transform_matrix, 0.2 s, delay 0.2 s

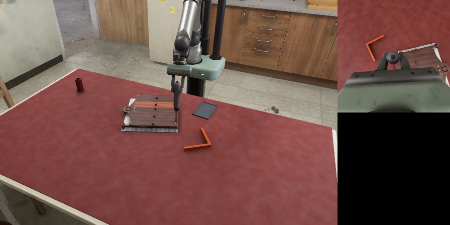R 699 153 983, 57 12 -81, 21 -98 0, 31. Base. Camera 1690 539 1616, -75 -32 -58, -40 92 0
matrix: 0.795 0.213 0.568 0.699 0.174 -0.977 0.123 0.153 0.581 0.001 -0.814 0.983; gripper: 0.031
base: 0.000 0.000 0.000

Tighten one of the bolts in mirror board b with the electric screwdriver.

matrix: 0.796 0.214 0.566 0.700 0.173 -0.977 0.126 0.153 0.580 -0.003 -0.815 0.976; gripper: 0.000
